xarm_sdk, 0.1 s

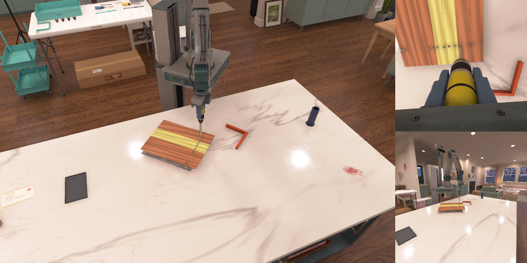R 239 -394 227, -2 0 -100, -2 100 0, 32. Base. Camera 631 -1258 1047, -30 64 -70, 91 42 -1
arm.set_servo_cartesian([239.1, -393.9, 227.3, 179.8, -0.9, -178.8])
arm.set_gripper_position(245)
base.move(0.0, 0.0, 0.0)

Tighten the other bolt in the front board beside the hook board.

arm.set_servo_cartesian([239.1, -394.0, 227.2, 179.8, -0.9, -178.8])
arm.set_gripper_position(168)
base.move(-0.1, 0.0, 0.0)
